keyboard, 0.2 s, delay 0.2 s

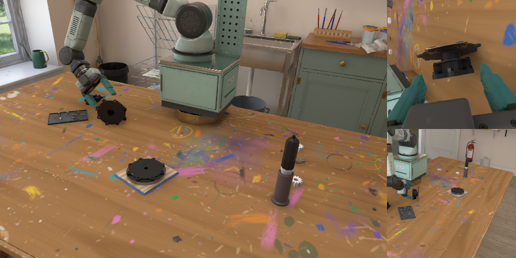R -329 460 1087, 64 62 -47, -71 70 -4, 82. Camera 545, 2 47 88, 100 -3 0

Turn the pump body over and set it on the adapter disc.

> d4 f5 w5 k5 e6
